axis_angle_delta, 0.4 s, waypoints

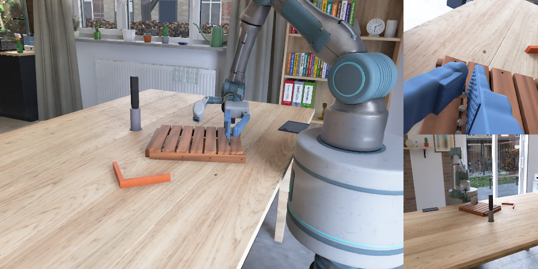R 380 -35 73, -30 88 -38, 95 32 0, 6. Base. Camera 66 942 405, 37 -87 -32, -92 -40 3

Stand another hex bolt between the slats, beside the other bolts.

position: 0.3 0.6 -1.0; rotation: 0.38 0.33 0.86 1.2; gripper: 0.7
base: 0.0 0.0 0.0
